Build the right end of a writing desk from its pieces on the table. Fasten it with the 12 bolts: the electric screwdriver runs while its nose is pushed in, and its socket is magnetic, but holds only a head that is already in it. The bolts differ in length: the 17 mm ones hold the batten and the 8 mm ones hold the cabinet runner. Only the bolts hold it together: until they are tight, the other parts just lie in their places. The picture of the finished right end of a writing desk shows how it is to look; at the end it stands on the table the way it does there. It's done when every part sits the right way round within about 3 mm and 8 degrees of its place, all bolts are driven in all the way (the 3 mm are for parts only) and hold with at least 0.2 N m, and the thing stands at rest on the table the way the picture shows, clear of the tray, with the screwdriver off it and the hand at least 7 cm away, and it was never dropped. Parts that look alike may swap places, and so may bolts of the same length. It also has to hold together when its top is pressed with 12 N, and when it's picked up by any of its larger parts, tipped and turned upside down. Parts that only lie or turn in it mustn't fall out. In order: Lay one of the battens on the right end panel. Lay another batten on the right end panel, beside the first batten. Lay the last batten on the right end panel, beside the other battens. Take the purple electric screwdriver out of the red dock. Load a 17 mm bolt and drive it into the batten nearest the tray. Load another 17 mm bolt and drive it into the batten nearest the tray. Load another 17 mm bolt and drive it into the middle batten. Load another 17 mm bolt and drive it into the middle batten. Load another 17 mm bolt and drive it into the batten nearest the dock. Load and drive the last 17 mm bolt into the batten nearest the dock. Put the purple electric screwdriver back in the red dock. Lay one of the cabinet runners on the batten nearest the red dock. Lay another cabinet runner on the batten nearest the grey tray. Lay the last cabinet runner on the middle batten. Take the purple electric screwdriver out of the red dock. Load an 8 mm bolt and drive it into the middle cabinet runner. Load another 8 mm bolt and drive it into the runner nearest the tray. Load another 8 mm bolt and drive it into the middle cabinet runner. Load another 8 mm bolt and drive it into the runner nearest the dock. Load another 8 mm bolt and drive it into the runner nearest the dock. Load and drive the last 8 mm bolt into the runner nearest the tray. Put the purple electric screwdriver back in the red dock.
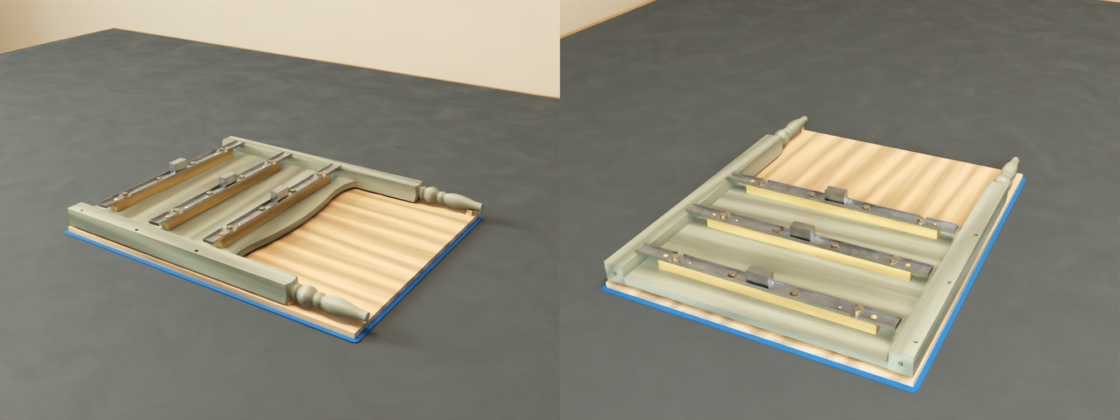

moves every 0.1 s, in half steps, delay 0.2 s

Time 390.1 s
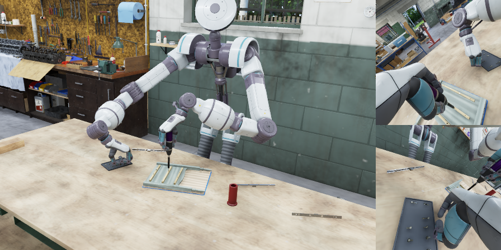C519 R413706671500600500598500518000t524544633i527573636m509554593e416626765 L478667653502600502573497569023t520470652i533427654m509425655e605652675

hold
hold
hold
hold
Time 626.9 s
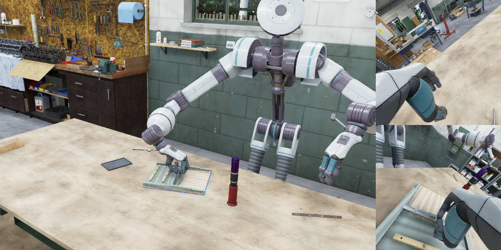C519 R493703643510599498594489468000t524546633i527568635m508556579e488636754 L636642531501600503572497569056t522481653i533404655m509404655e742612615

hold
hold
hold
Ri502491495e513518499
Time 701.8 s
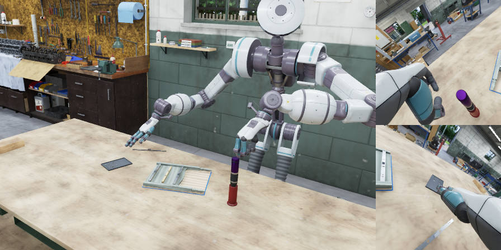C519 R440697726500600502421501439035t572628592i537677619m506690626e529644833 L563644573500600500572500570007t524462633i527422635m509446593e698595588

R458494505498468499500
R471496502496478498500
R484498502498488499500
hold
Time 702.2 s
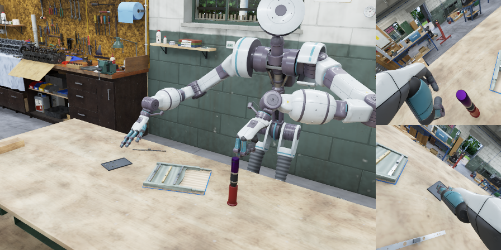C519 R430696727500600501441501419035t572628592i537677619m506690626e517632834 L563644573500600500572500570007t524462633i527422635m509446593e698595588

hold
hold
hold
hold
hold
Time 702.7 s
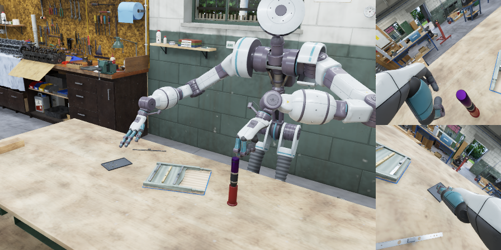C519 R429695727500600501444501417035t572628592i537677619m506690626e516632834 L563644573500600500572500570007t524462633i527422635m509446593e698595588

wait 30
Rt503499501i499498502m500499501
Rt521480512i495489512m499479517
Rt527446534i489474523m499422529
Rt504411553i487464527m501378495
Rt454390552i489465522m503390453
Rt425405530i494475512m503440443
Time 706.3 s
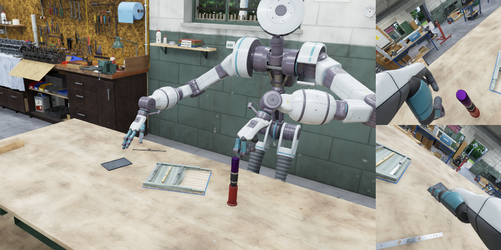C519 R429695727500600501444501417032t598582622i527655640m505614654e516632834 L563644573500600500572500570007t524462633i527422635m509446593e698595588

Rt439442509
Rt472472497m501496490
Rt489490497m500500494
hold
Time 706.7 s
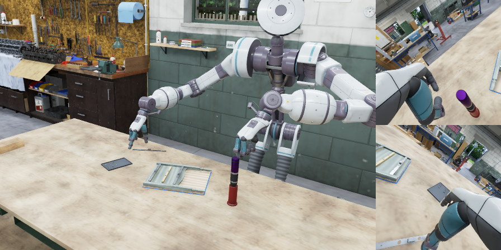C519 R429695727500600501444501417082t527490653i521630652m508554597e516632834 L563644573500600500572500570007t524462633i527422635m509446593e698595588

hold
Rt498500500
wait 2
Rt500503501i500489502 L503498499
R502500501500498500500t500506501i500486502 L509496500
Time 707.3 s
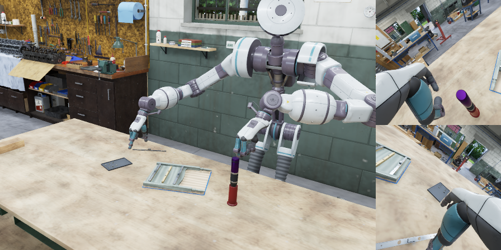C519 R429695727500600501444501417086t521486652i521630652m508555593e516632834 L563644573500600500572500570007t524462633i527422635m509446593e698595588

R505500502498496499500t500509502i500484502 L521498498500496500500
R509502504497494501500t500511501i500488501 L537506497500492500500
R511504505497492501500t500511500i500489500 L554518496500490500500
R514504504499488502500t500510499i500489496 L572532495500486500500
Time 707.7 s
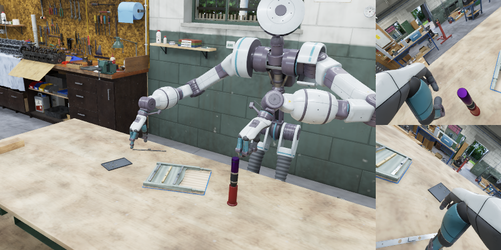C519 R429695728500600500445500416071t522493653i521615654m508555593e516631834 L566643573500600500571500571007t524462633i527422635m509446593e700594588

R515504505498488499500t500509499i501489490 L586546495500484500500
R517506506498488499500t500510500i502490486 L590554495500482500500e577500528
R515506505497486501500t500509497i503491484 L589556492500482500500
R515506507497486501500t501511491i502491490 L589556492501482498500
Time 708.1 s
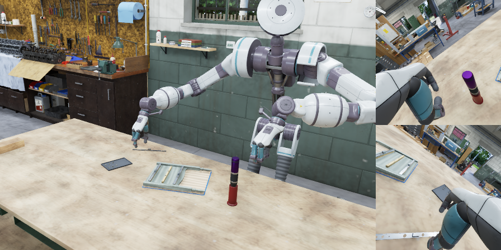C519 R433696729500600498453498412049t522507653i523597645m508555593e518631837 L584652572500600500561500579007t524462633i527422635m509446593e717595594

R515508507498488499500t502511483i502490495 L589556492501482498500
R515506507498488499500t502510483i501490499 L587556491500482500500
R515504505497486501500t501509489i501490500 L583554491500482500500
R515506505497486501500t500509495i500495500 L576548493500484500500
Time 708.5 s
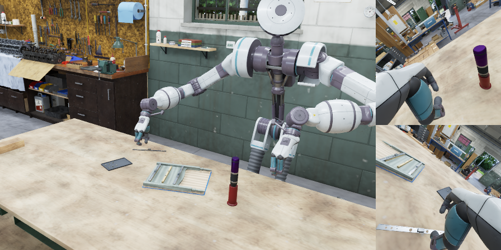C519 R436698730499600497462497407028t524522638i525585635m508555593e520630839 L603664571500600500550500586007t524462633i527422635m509446593e732595602

R515506505498488499500t500510499i501496500 L562538495500488500500e538486522
R515506507498488499500t500507499 L543528497501492498500
R515506507498488499500t500506500i500498500 L525516498501494498500
R515508505498486499500t500502500
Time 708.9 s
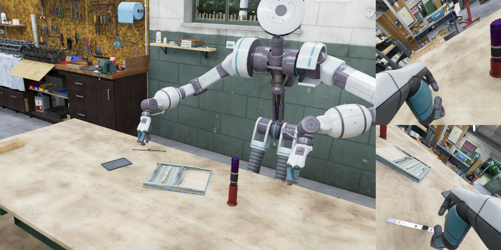C519 R439699731499600495472495404014t524532634i526579635m508555593e521630840 L617673569500600500542500591007t524462633i527422635m509446593e741593607

R515510505498488499500t500502500 L503502499498500499500
R515516507498490499500t500503500
R513522506500492500500t500500499i500498499 L500502500500500500500
R511526505500494500500t501504498i501495498m500500498
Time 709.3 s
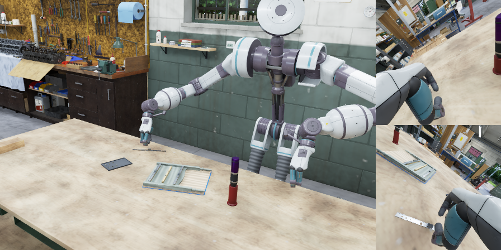C519 R442701732500600493480493402010t524536634i526578636m508555593e523631840 L618674569500600500541500591007t524462633i527422635m509446593e741593607

R509524504t501507496i502491496m500499496
R505520502t501509496i501491496
R503512499t500499502i499504502m500500502
Rt499496503m500500503
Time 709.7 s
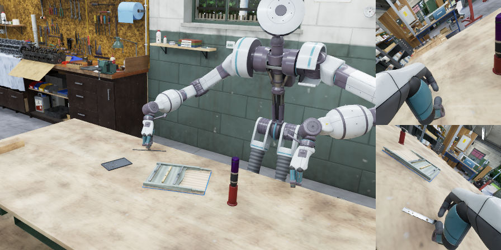C519 R444706733500600493483493402000t525542630i528571632m508554589e524632840 L618674569500600500541500591007t524462633i527422635m509446593e741593607

hold
R502500501m500500501
Ri500501500
hold
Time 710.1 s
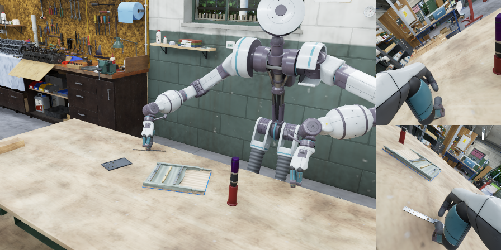C519 R445706733500600493483493402007t524539633i526578636m508554592e524633840 L618674569500600500541500591007t524462633i527422635m509446593e741593607

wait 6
R500504500
R500508500499498502500e497498501
R500512500
R501512503
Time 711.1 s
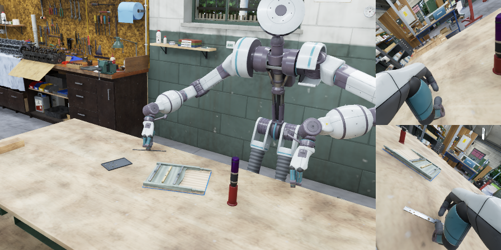C519 R445707733500600493483493402008t524538633i526578635m508554593e524633840 L618674569500600500541500591007t524462633i527422635m509446593e741593607

R500510500
R500510500
R500510500
R500510500
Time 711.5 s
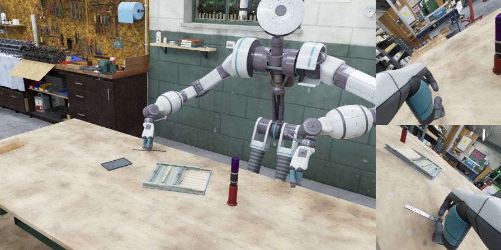C519 R445709733499600493484493402008t524538633i526578635m508554593e524633840 L618674569500600500541500591007t524462633i527422635m509446593e741593607

R500500500
hold
hold
hold
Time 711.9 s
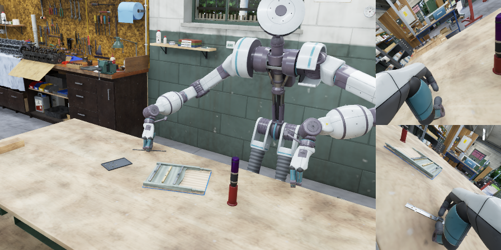C519 R445710733499600493484493402008t524538633i526578635m508554593e524634840 L618674569500600500541500591007t524462633i527422635m509446593e741593607

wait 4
Rt501500501
hold
R500500500
R500498500
R500496500
hold
hold
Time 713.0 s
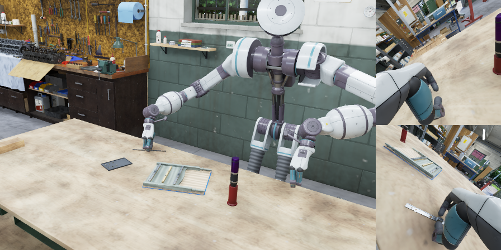C519 R445710733499600493483493402007t525538634i526578635m508554593e524633840 L618674569500600500541500591007t524462633i527422635m509446593e741593607

Rt499502499i500498500
Rt499505499i500495500
hold
Rt500504500i501495500
Ri501495500
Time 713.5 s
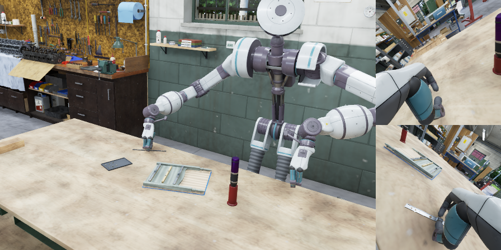C519 R445709733499600493483493402003t524541633i526575636m508554593e524633840 L618674569500600500541500591007t524462633i527422635m509446593e741593607

Rt500502500i500495500
Rt500503500i500495500
Rt500504500i500499500
Rt501501499i501498499
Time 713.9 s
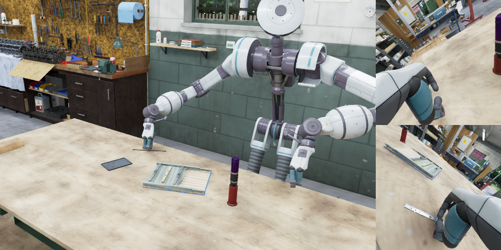C519 R445709733499600493483493402000t524544634i527569636m508554593e524633840 L618674569500600500541500591007t524462633i527422635m509446593e741593607

Rt501504497i501495497m500500497
Rt501507496i501491495m500499496
Rt501508496i501492495
Rt501508496i502491495m500500496
Rm500500496
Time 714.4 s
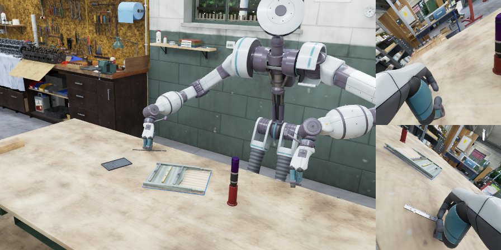C519 R445710733499600493483493402000t524545633i527568635m508554590e524633840 L618674569500600500541500591007t524462633i527422635m509446593e741593607

Ri502491496m500500496
Rm500500496
Rm500500496
Rm500500496
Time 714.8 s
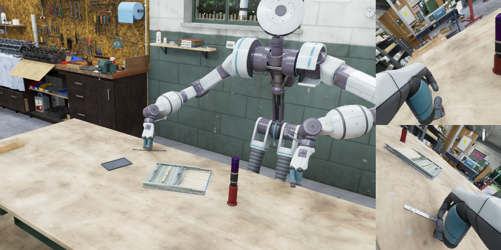C519 R445709733499600493483493402000t524545633i528568635m508553585e524633840 L618674569500600500541500591007t524462633i527422635m509446593e741593607

Rm500500497
Rm500501498
Rm500501498
R501494498m500502498
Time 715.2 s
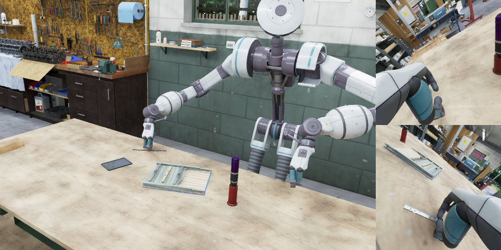C519 R445709733499600493483493402000t524545633i528568636m509554581e524633840 L618674569500600500541500591007t524462633i527422635m509446593e741593607

R502482496i501492495
R503468488500502500500
R508458477500506500500
R515456461500516500500
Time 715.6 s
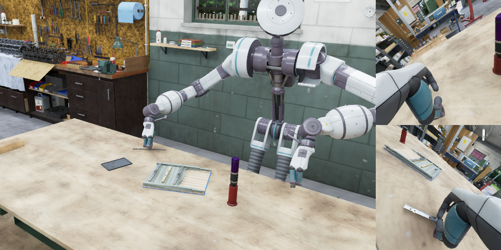C519 R445707733499600493483493402000t524545633i528568636m508556578e524633840 L618674569500600500541500591007t524462633i527422635m509446593e741593607

R519460447500526500500
R525472435500536500500
R529484425499544502500e527558470
R533492423499548502500
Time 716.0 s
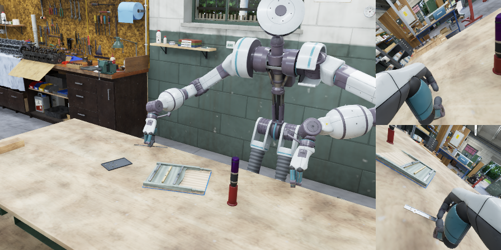C519 R449698722498600493466493406000t524545633i528568636m508556578e524633840 L618674569500600500541500591007t524462633i527422635m509446593e741593607

R534494421499548502500
R530494419498548504500
R530496419499550502500
R533498418499550502500e559606380
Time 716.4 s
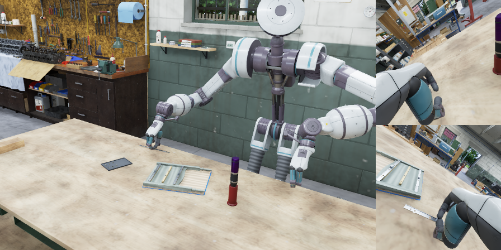C519 R455697708496600494439493421000t524545633i528568636m508556578e530646831 L618674569500600500541500591007t524462633i527422635m509446593e741593607

R533496416501550503500
R533496416501548503500
R531494417501548503500
R533496418502548501500
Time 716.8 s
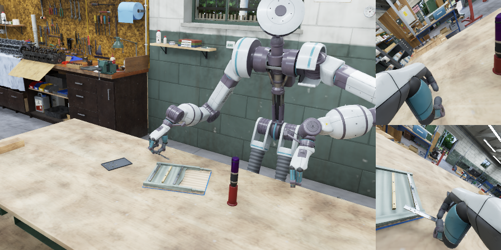C519 R462695689493600495413491452000t524545633i528568635m508556578e544672801 L618674569500600500541500591007t524462633i527422635m509446593e741593607

R533496418502550501500
R532496416504550502500
R532496416504548502500e527518363
R533498416502548501500e497502385
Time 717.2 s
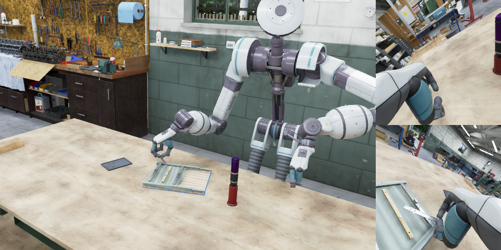C519 R467694674491600497402491482000t524545633i528568635m508556578e552680779 L618674569500600500541500591007t524462633i527422635m509446593e741593607

R532500420502548501500e469488403
R528506429502542501500e472486412
R521512439502534501500
R519522454503522499500
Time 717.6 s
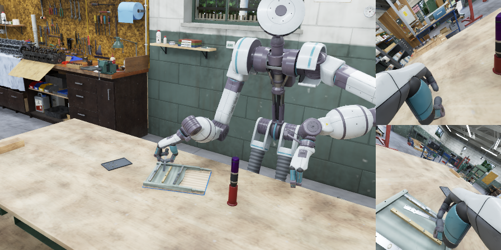C519 R474694656489599500403489520000t524545633i528568635m508556578e551680750 L618674569500600500541500591007t524462633i527422635m509446593e741593607

R512526468503512499500
R506524483
R502520495500502500500
R501512498
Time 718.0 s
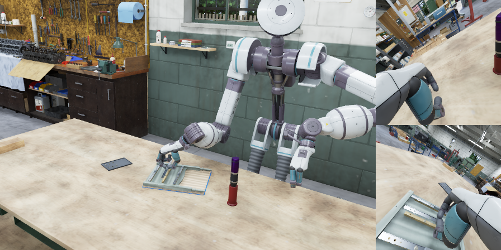C519 R477698649490599503406489531000t524545633i528568635m508556578e554680740 L618674569500600500541500591007t524462633i527422635m509446593e741593607

hold
hold
hold
hold
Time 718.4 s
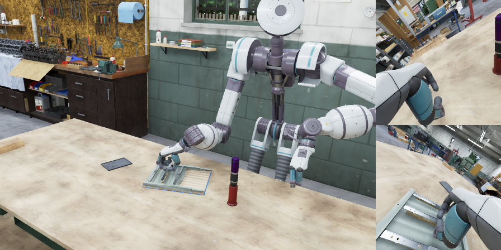C519 R477700648490599503406489532000t524545633i528568635m508556578e554680740 L618674569500600500541500591007t524462633i527422635m509446593e741593607

Rt502508497
hold
hold
hold
hold
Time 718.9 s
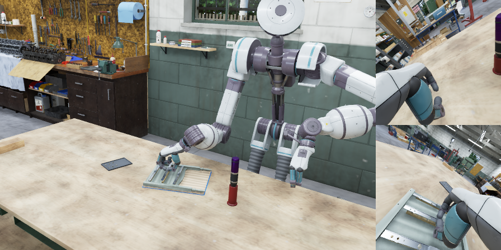C519 R477700648490599503406490532000t524545633i528568635m508556578e554680740 L618674569500600500541500591007t524462633i527422635m509446593e741593607

hold
R501502498
R502508496500502500500
R501514494500504500500
R500510496500504500500
R500506500
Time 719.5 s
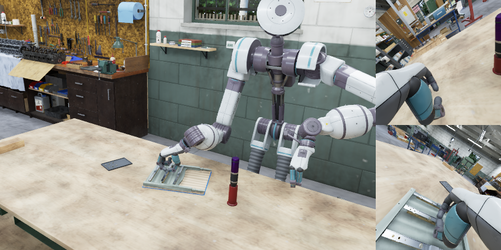C519 R477702648490599503406490533000t524545633i528568635m508556578e555680739 L618674569500600500541500591007t524462633i527422635m509446593e741593607

hold
R499504502
R500502500
hold
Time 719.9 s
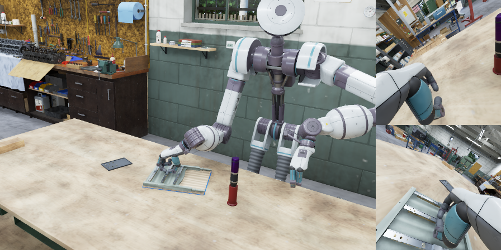C519 R477703648490599503406490534000t524545633i528568635m508556578e555680739 L618674569500600500541500591007t524462633i527422635m509446593e741593607

hold
hold
Re535506481
R500502500
R501504498
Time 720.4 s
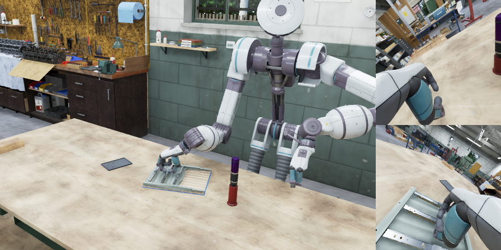C519 R477703648490599503406490534000t524545633i528568635m508556578e558680737 L618674569500600500541500591007t524462633i527422635m509446593e741593607

Rt502508496i501491495
R502506501
R504506500
hold
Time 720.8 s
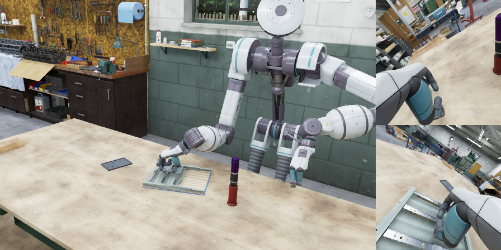C519 R477703648490599503406490534000t524545633i527568635m508556578e560681736 L618674569500600500541500591007t524462633i527422635m509446593e741593607

R504508500
R501506498t502508497
R501506498
R498506499t501508497
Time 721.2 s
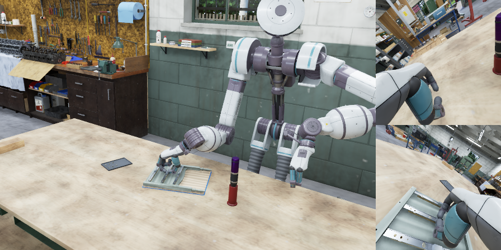C519 R477704647490599503406489534000t525546632i528567635m509556579e560681736 L618674569500600500541500591007t524462633i527422635m509446593e741593607

R497506501
R497508503
R498508504
R503506503i501493497
R503508503
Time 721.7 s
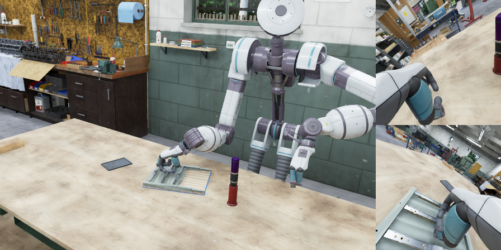C519 R477703647490599503406489534000t524546632i528566634m509556579e560681736 L618674569500600500541500591007t524462633i527422635m509446593e741593607

R504508502
hold
R502508501
Ri502492496
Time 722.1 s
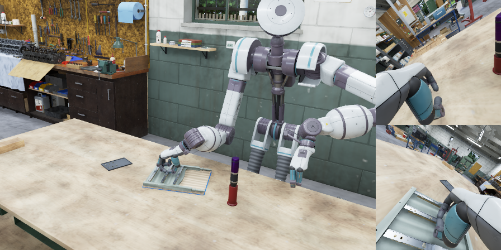C519 R477703647490599503406490534000t524547632i528566635m509556579e560681736 L618674569500600500541500591007t524462633i527422635m509446593e741593607

Rt501508497
hold
hold
hold
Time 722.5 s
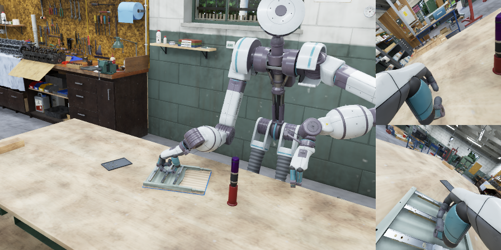C519 R477704647490599503406490534000t524547632i529567635m509556578e560681736 L618674569500600500541500591007t524462633i527422635m509446593e741593607

Re608500437
hold
Ri500492496
hold
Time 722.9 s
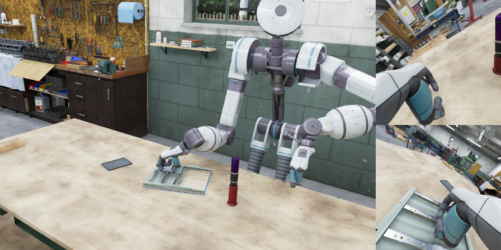C519 R477703647490599502406490534000t523546633i529566635m509556578e566681733 L618674570500600500541500591007t524462633i527422635m509446593e741593607

Ri501491495
Rt501505497i501494496m500499502
R501504503t501500499i500502498m500498508e486502511
Rt501495501i499508500m500499509
